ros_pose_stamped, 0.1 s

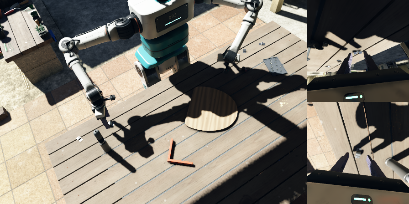R 243 -550 43, 1 0 -100, 92 -39 1, 71. L 265 321 32, -51 44 -74, -65 -76 0, 46. Base. Camera 1113 -584 1287, -54 21 -81, 51 85 -12
right_pose: {position: {x: 0.2429, y: -0.5505, z: 0.0431}, orientation: {x: 0.835, y: 0.551, z: 0.004, w: 0.002}}
right_gripper: {position: 0.0711}
left_pose: {position: {x: 0.2652, y: 0.3209, z: 0.0322}, orientation: {x: -0.876, y: 0.322, z: 0.335, w: 0.125}}
left_gripper: {position: 0.0462}
base: {forward: 0.0000, left: 0.0000, turn_left: 0.000}

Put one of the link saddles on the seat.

right_pose: {position: {x: 0.2428, y: -0.5504, z: 0.0431}, orientation: {x: 0.834, y: 0.551, z: 0.004, w: 0.001}}
left_pose: {position: {x: 0.2625, y: 0.3234, z: 0.0277}, orientation: {x: -0.877, y: 0.322, z: 0.335, w: 0.125}}
base: {forward: -0.0001, left: 0.0000, turn_left: 0.000}
